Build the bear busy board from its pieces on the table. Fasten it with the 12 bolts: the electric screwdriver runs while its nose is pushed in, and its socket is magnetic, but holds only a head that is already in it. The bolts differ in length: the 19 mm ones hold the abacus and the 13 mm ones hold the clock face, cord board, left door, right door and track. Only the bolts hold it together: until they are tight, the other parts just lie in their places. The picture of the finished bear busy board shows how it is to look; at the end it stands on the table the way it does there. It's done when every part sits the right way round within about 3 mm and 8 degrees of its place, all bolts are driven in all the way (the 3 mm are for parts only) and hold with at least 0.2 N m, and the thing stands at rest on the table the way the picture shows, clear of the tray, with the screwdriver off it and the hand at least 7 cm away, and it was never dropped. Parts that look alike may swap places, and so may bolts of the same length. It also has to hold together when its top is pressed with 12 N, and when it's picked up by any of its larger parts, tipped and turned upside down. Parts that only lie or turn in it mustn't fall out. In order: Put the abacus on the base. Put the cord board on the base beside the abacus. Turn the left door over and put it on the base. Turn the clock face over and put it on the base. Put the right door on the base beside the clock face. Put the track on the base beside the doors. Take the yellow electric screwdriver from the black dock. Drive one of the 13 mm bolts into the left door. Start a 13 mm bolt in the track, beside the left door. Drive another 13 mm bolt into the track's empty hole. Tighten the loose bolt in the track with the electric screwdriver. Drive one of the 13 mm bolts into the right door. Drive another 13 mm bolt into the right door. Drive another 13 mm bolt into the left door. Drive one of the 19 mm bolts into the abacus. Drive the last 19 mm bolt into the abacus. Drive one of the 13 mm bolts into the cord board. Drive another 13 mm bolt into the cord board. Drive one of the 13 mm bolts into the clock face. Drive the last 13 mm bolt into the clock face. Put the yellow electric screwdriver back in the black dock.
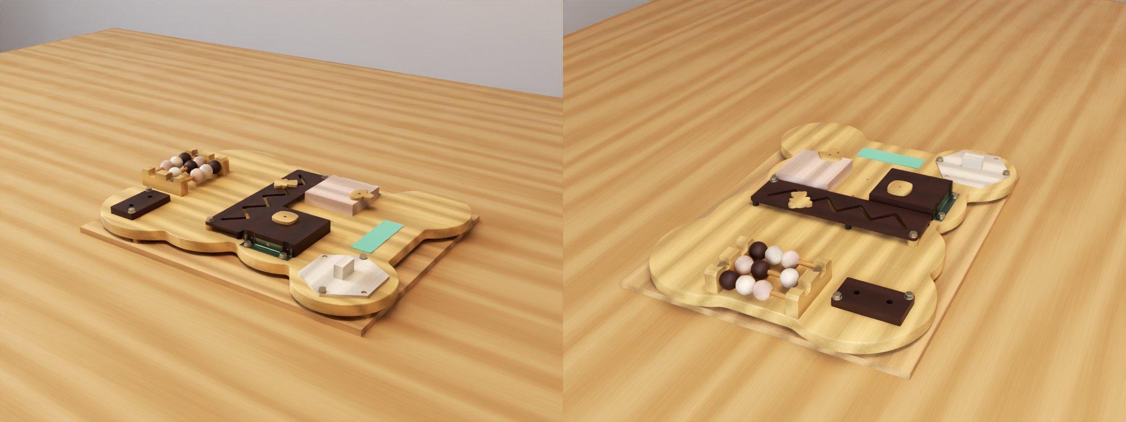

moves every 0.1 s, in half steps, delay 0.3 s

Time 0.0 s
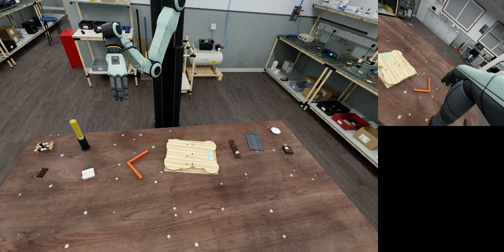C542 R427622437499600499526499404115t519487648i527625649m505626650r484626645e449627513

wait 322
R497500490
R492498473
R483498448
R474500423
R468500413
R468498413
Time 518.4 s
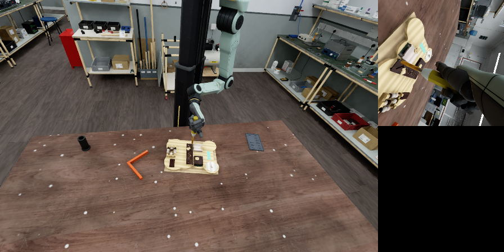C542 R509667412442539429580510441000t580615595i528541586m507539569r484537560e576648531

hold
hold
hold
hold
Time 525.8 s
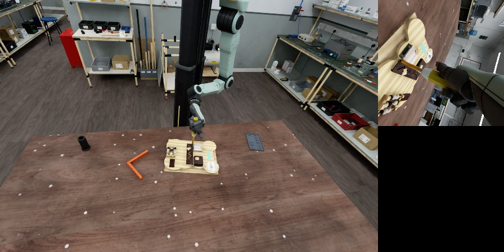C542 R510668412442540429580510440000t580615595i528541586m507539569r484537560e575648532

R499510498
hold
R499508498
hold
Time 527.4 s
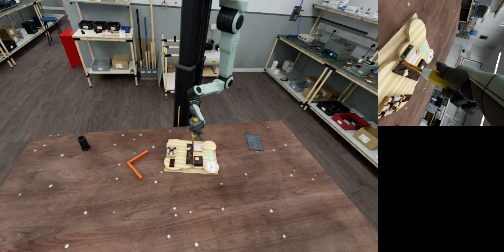C542 R510670412442540429580510441000t580615595i528541586m506539569r484537560e575648531

R504498500499490503500
R504496500496488502500
R506496499498488501500
R504498500
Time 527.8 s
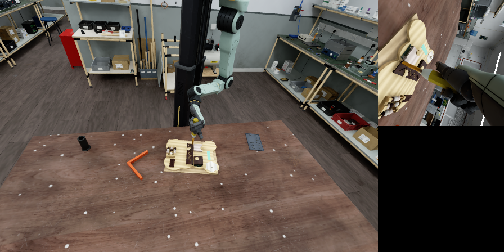C542 R510669412444540428581510442000t580615595i528541586m506539569r484537559e575648530

R501500502500502500500
R499498503500506500500
R501498502
R503496501
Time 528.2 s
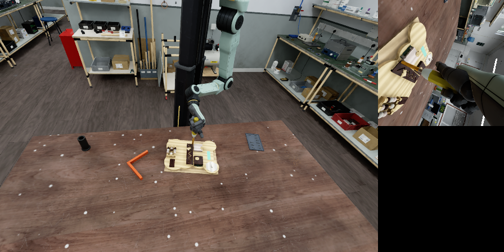C542 R511668412448539424584510447000t580615595i528541586m507539569r484537560e575649530

R501494502
R500492500
hold
hold
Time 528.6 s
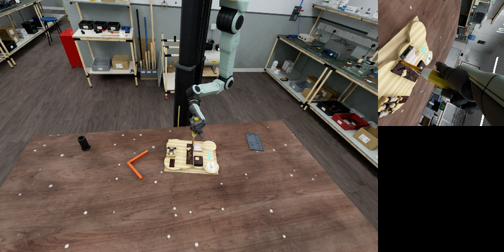C542 R511668412446539425583510445000t580615595i528541586m507539569r484537560e575648530

hold
hold
hold
hold
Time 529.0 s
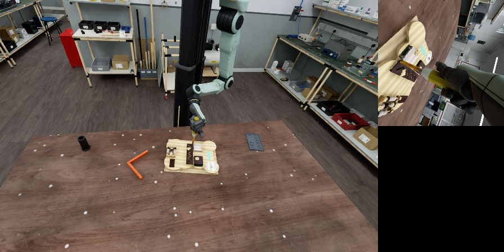C542 R511667412446539425583510445000t580615595i528541586m507539569r484537560e575648530

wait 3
R501496502
R501484502
R503474501
R504468503502504499500
R503472505502510499500
R507490512500520500500
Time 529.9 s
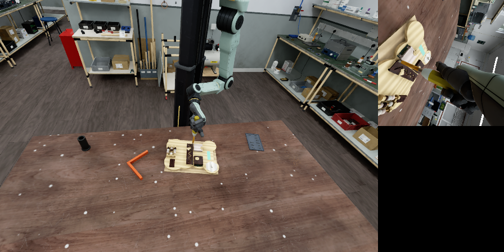C542 R512664412446539425583510445000t580615595i528541586m507539569r484537560e575648530

R510506515500526500500
R510512515500522500500
R507514512500516500500
R504520507
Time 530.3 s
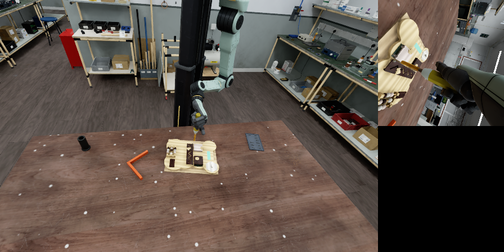C542 R512662414436539433575510434000t580615595i528541586m507539569r484537560e577646537

R503520501
R503512501
hold
hold
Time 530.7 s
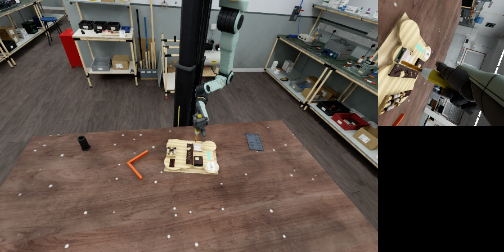C542 R513666416432539438570510429000t580615595i528541586m507539569r484537560e577645542

hold
hold
hold
hold
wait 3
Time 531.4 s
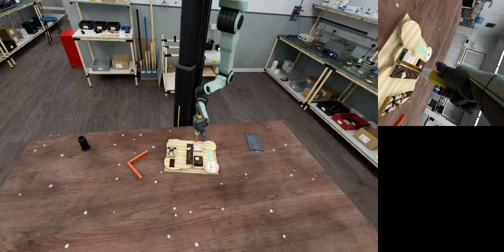C542 R513666416432539438570510429000t580615595i528541586m507539569r484537560e577645542

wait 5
R500500500
R498502501
R497504499499502498500
R497506499
R498506501
R498504501
R500504500
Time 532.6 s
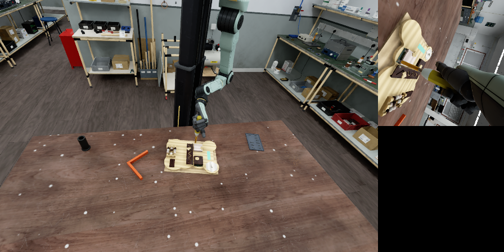C542 R513667416431538438569510429000t580615595i528541586m507539569r484537560e577645542

R500504500
R501506502
R501506502
R500506500
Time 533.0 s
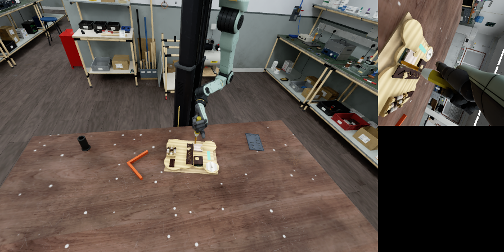C542 R513668416431538438569510429000t580615595i528541586m507539569r484537560e577645542

R500506500
R498504501
R498504501
R499506498
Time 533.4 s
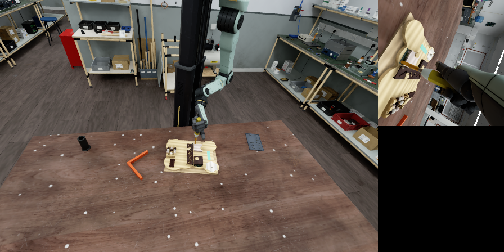C542 R513670416431538438569510429000t580615595i528541586m507539569r484537560e577645542

R499510498
R499512498
R499514498
R499514498
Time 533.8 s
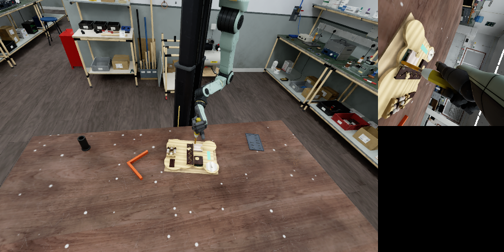C542 R512671416432539438569509429000t580615595i528541586m506539569r484537560e577645541

R497510499i500500496
hold
hold
hold
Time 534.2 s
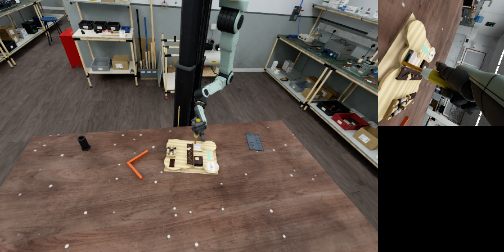C542 R512672416432540438570509429000t580614595i528541586m506539570r484537561e577645541

hold
R502508499
hold
hold
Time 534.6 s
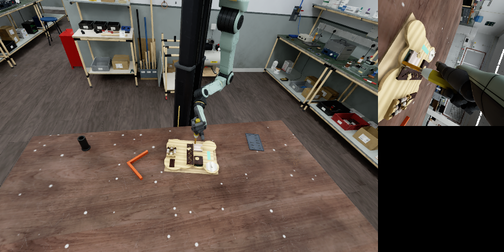C542 R512672416432540439570509429000t580615595i528541586m506539569r484537560e577645541

hold
hold
hold
hold
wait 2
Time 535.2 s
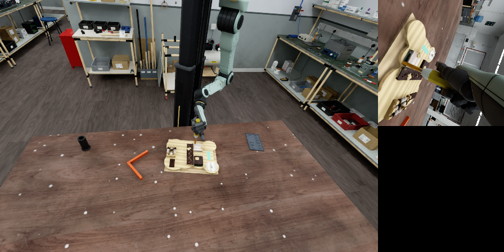C542 R512672416432540439569509429000t580615595i528541585m506539569r484537560e577645541

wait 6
R502504499499496503500
R504498498499492503500
R506496499499490503500
R506498499499488503500
R504500500
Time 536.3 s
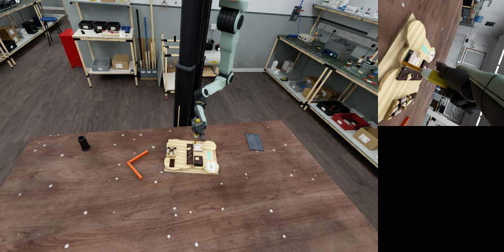C542 R512672416433540437571509430000t580615595i528541586m506539569r484537560e577645540

R501500502499500503500
R499498503500504500500
hold
R500496500
